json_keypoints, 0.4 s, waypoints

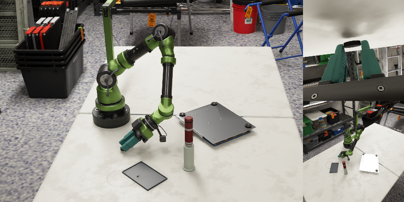R 102 -251 29, -76 -30 -58, 37 -93 0, 27. Camera 422 -1718 1019, -12 87 -47, 99 11 -4
{"arm": {"points": [192.2, -215.5, 99.4, 93.1, -229.4, 29.2, 110.1, -272.7, 29.2]}}

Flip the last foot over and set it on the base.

{"arm": {"points": [201.6, -217.6, 129.5, 117.6, -229.5, 41.9, 134.1, -269.0, 41.9]}}
